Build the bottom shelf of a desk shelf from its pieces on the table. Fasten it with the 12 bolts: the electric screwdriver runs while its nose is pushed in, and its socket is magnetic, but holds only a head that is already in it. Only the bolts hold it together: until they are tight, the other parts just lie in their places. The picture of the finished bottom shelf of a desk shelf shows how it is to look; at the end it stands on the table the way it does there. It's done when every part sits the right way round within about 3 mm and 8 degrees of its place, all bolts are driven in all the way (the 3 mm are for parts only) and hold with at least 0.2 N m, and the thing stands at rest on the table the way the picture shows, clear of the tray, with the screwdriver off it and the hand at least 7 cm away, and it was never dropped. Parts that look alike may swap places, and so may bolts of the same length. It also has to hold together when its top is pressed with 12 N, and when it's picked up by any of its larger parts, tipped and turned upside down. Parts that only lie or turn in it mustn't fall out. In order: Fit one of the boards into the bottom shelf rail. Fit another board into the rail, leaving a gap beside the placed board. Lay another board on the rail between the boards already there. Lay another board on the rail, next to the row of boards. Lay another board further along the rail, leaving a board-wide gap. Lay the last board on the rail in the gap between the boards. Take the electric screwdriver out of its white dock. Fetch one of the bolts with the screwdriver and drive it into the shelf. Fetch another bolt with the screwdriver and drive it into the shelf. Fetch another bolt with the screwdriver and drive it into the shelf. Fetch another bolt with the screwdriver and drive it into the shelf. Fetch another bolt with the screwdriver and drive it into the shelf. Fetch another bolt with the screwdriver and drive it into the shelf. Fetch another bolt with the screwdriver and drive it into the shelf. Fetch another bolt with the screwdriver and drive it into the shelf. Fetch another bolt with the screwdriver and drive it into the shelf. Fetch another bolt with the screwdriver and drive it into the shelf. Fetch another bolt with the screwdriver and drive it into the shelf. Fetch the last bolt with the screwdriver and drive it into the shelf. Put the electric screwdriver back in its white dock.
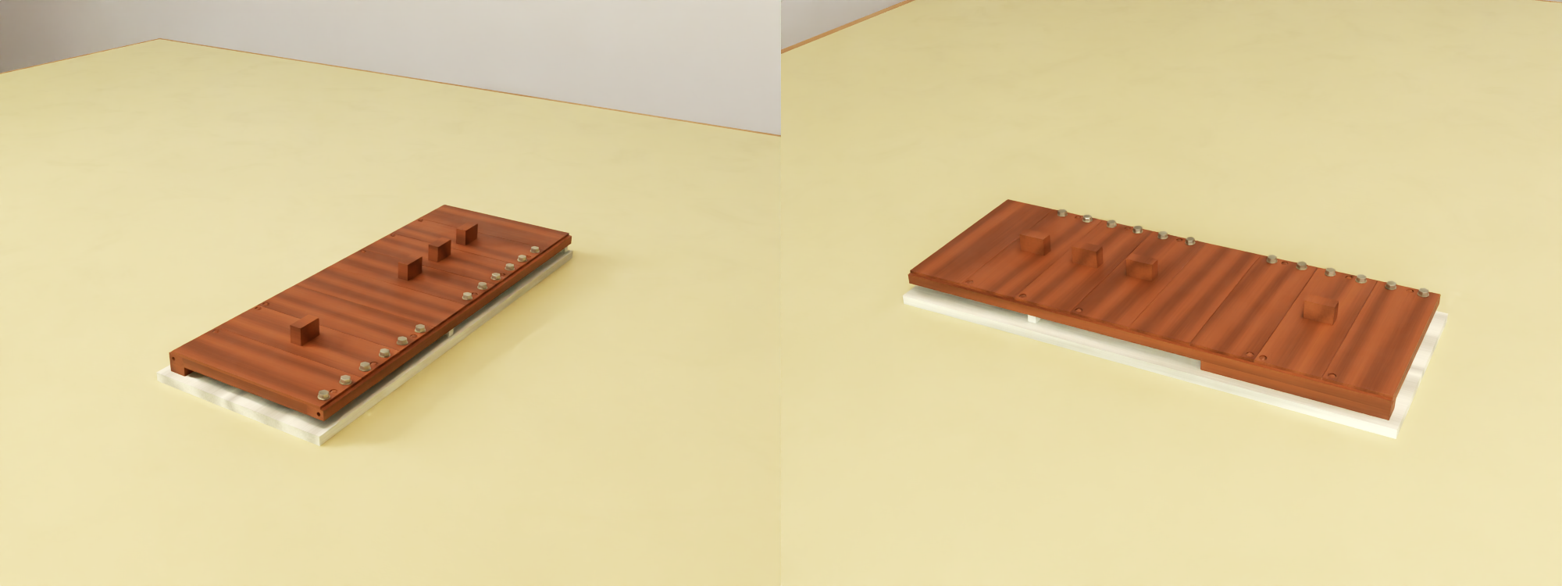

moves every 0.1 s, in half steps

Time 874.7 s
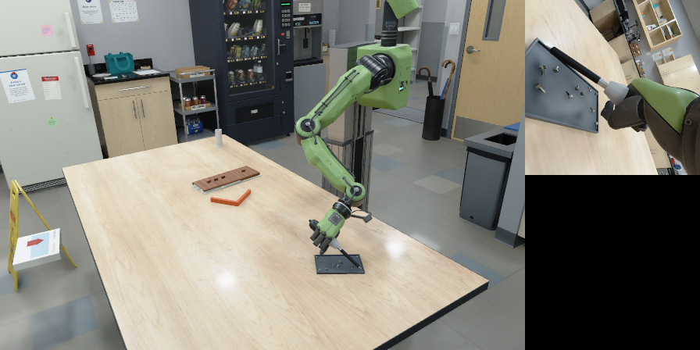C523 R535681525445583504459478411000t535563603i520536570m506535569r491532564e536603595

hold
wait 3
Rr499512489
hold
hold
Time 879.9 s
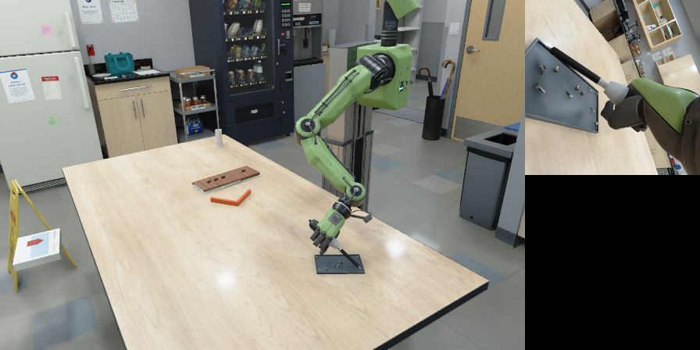C523 R535681525445583504459478411000t535563603i520536570m505535569r491532564e536603595

hold
hold
hold
Rm501510487
hold
hold
Ri501508488
Rm500510487
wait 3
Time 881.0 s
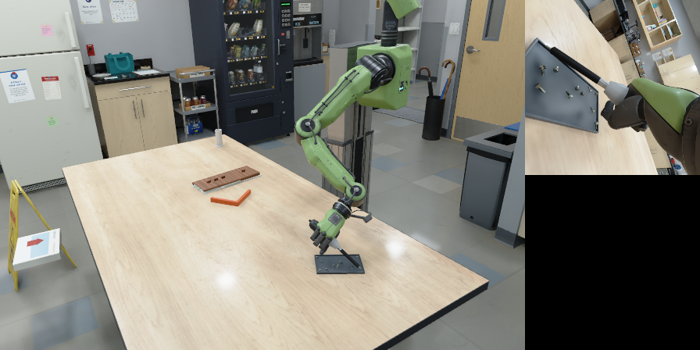C523 R535681525445583504459478411000t535563603i520536570m506535569r491532564e536603595

hold
Ri501508487
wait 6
Rm499510487
hold
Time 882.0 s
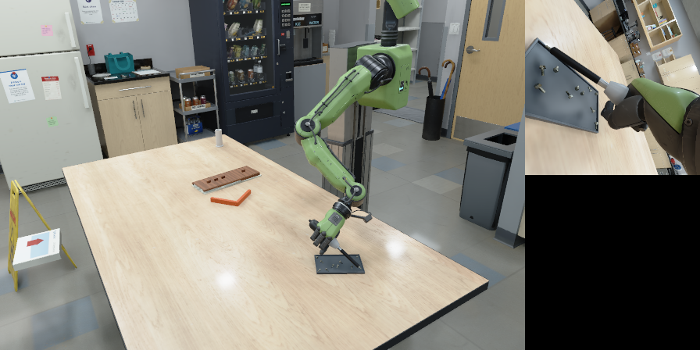C523 R535681525445583504459478411000t535563603i520536570m505535569r491532564e536603595

hold
hold
hold
Rm500510487r499512489
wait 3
Rr499512490
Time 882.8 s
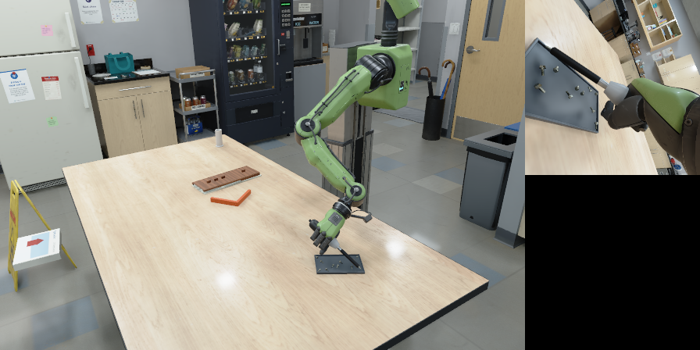C523 R535681525445583504459478411000t535563603i520536570m505535569r491532563e536603595

hold
Rm501510487
hold
hold
hold
hold
hold
hold
Rm500510487
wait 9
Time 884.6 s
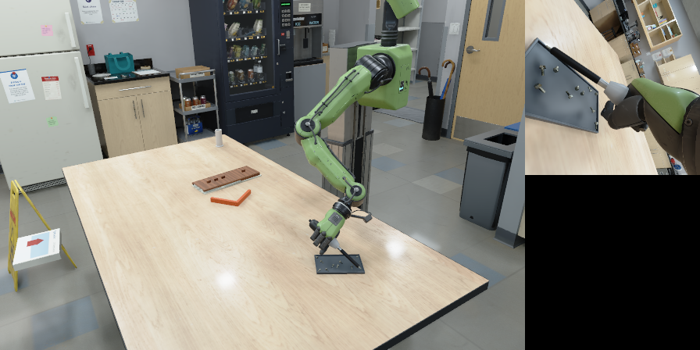C523 R535681525445583504459478411000t535563603i520536570m506535569r491532563e536603595

Rm499510487r499512491
hold
Ri502508487
hold
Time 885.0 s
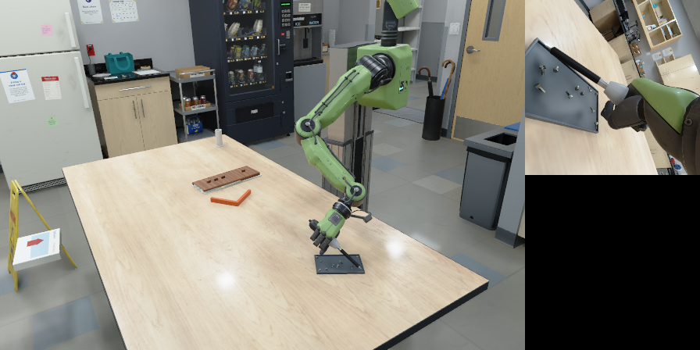C523 R535681525445583504459478411000t535563603i520536570m505535569r491532564e536603595

hold
Rr499512490
hold
R502496499m500510487
R502488499498498501500
R500480497496496501500
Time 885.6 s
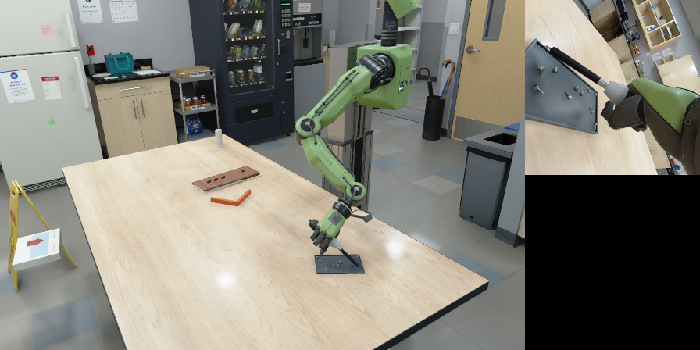C523 R535680524444583504460477411000t535563603i520536570m505535569r491532564e536602594

R500476497494496502500
R500474497495496504500
R500476500495496504500m501510486
R503478498497496502500i501508487
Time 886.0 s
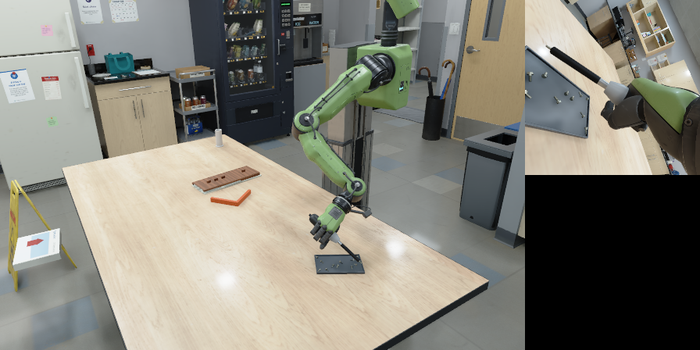C523 R535676524443582499463473411000t535563603i520536570m505535569r491532564e533597593

R514488492502490499500
R526496482506482498500
R540500476510474497500
R551500471512468496500
